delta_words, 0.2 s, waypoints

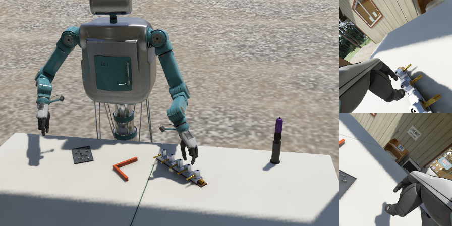R -636 937 1763, 1 98 -21, 1 -21 -98, 25, tips 15 19 124, 15 75 125, 6 44 74. L 68 1000 1579, -2 100 -3, -67 1 75, 18, tips 15 -24 124, 15 -70 126, 6 -44 74. Base. Camera 1841, -1 43 90, 100 2 0

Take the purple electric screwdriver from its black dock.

R right 1 close 1t500500500i500500500m500500500 L down 1 tipaway 0 open 1t500500500i500501500m500500500 B493518500
